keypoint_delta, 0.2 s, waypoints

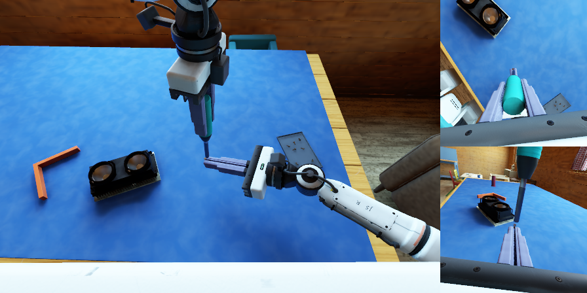R -29 516 295, -90 27 34, 35 0 94, 2. L -33 350 298, 0 100 0, 33 0 94, 33. Base. Head 0 56. Camera 605, 0 83 56, 100 0 0

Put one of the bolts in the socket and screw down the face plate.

R500500500502500504499500496 L499500500489500469511500531 B500500500
